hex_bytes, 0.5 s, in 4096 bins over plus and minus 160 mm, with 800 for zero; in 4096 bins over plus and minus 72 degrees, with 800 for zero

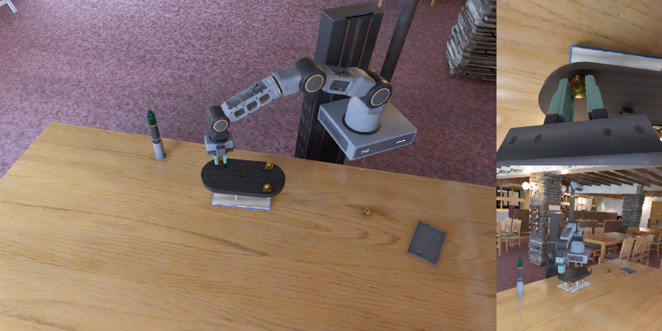R -93 966 932, 0 100 -1, 98 0 21, 20. Base. Camera 1088, 1 73 68, 100 -1 0

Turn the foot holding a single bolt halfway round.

7FC80A7827FC801604D3A800800800
